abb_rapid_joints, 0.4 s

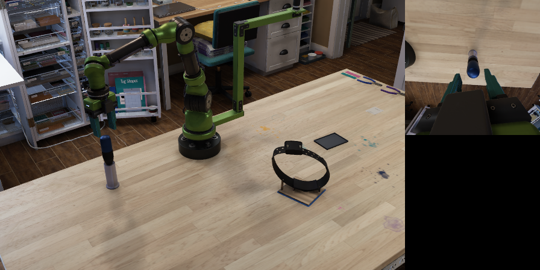R joints 54 13 -38 96 -17 88 -135, 24 -388 996, 1 1 -100, 26 -97 0, 54. Camera 1307 -844 1757, -72 47 -52, 56 83 -3
MoveAbsJ [53.9,13.0,-38.5,96.0,-17.2,88.3,-135.1], vmax, fine, tool0;
g_MoveTo 54.1;

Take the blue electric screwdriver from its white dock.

MoveAbsJ [51.8,14.0,-41.9,95.8,-16.2,88.2,-136.2], vmax, fine, tool0;
